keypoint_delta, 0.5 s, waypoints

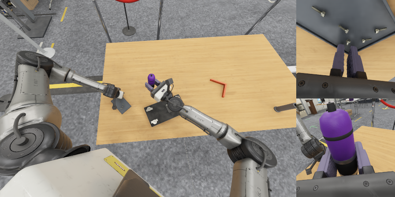R 11 465 274, -72 0 69, 69 0 72, 36. L -225 729 312, 6 97 25, -97 0 23, 10. Base. Head 34 68. Camera 1514, 0 93 37, 100 0 0

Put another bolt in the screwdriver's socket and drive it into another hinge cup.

R500499500525500526475501475 L500508499500499502500499502
